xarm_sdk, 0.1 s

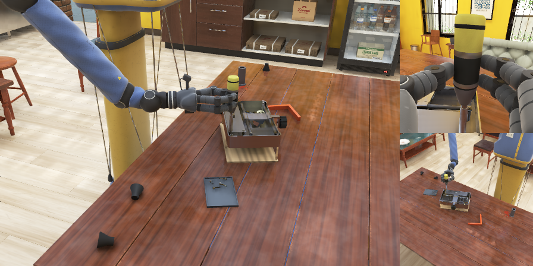R 556 -490 238, 91 41 3, 41 -91 0, 31, tips 0 -27 176, 15 27 178, -15 27 178. Base. Camera 869 -1639 757, -30 82 -48, 94 34 1
arm.set_servo_cartesian([556.3, -490.5, 237.8, 0.1, -88.4, -156.1])
arm.set_gripper_position(172)
arm.move_thumb(0.0, -26.7, 175.7)
arm.move_index(15.2, 26.6, 177.9)
arm.move_middle(-15.2, 26.5, 177.7)
base.move(0.0, 0.0, 0.0)

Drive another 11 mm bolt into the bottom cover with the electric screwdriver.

arm.set_servo_cartesian([556.5, -491.0, 235.8, -3.1, -88.6, -153.0])
arm.set_gripper_position(88)
arm.move_thumb(0.0, -6.7, 168.4)
arm.move_index(15.2, 8.5, 171.5)
arm.move_middle(-15.2, 9.8, 172.1)
